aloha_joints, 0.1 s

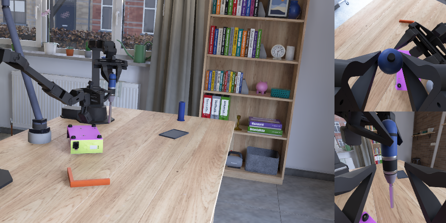R joints 67 12 114 1 -40 0, 289 50 1010, 41 91 8, 91 -41 -1, 52. L joints 57 -7 95 2 47 -1, 307 76 1055, 36 -60 -71, -85 -53 2, 33. Camera 897 -1465 1298, -21 95 -22, 97 23 7
[1.001, -0.122, 1.666, 0.027, 0.823, -0.015, 0.51, 1.161, 0.211, 1.981, 0.020, -0.699, -0.006, 0.78]

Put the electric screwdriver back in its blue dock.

[1.001, -0.122, 1.666, 0.027, 0.823, -0.015, 0.44, 1.163, 0.177, 2.036, 0.021, -0.720, -0.006, 0.78]
